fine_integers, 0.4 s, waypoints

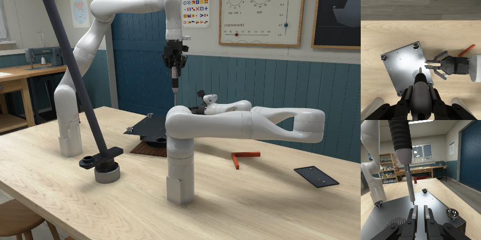R 430 -75 191, 1 99 -13, 99 -3 -12, 12. L 413 -34 376, 0 1 -100, 0 -100 -1, 31. Camera -679 -907 599, 75 58 -31, 61 -79 -2
42988,-7504,19111,-13693,-12015,-10729,1200,41298,-3367,37595,-31358,-6,39,3108

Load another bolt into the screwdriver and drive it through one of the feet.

43397,-15161,17887,-17064,-8773,-6693,1200,40755,-4671,34669,-31393,4,64,2134
